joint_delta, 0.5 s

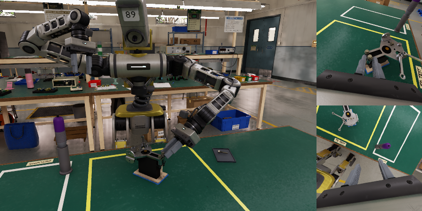R joints 143 64 -99 128 -60 100 17, 307 -230 1138, 24 1 -97, 72 -67 18, 52. L joints 62 49 -81 94 -70 33 -54, 508 84 860, 28 -77 -57, -95 -30 -6, 19. Torso joints 379. Base. Camera 1174 -16 1234, -95 10 -28, 11 99 -1

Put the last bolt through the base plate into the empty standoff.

L500500500500500500500499 B500500500
